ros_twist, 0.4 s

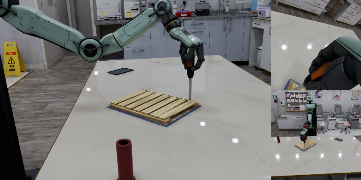R 838 110 176, 0 1 -100, 86 -51 0, 19, tips 21 37 148, 31 74 149, 8 77 149, -13 51 67. Base. Camera 870 -999 445, -23 92 -32, 97 22 -5

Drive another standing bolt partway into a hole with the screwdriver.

twist: {linear: {x: 0.000, y: 0.000, z: -0.007}, angular: {x: 0.00, y: 0.00, z: 0.00}}
gripper: {position: 0.004}
thumb: {thumb_x: -0.003, thumb_y: 0.000, thumb_z: 0.000}
index: {index_x: 0.000, index_y: 0.000, index_z: 0.000}
middle: {middle_x: 0.000, middle_y: 0.000, middle_z: 0.000}
ring: {ring_x: 0.000, ring_y: 0.000, ring_z: 0.000}
cmd_vel: {linear: {x: 0.000, y: 0.000}, angular: {z: 0.000}}
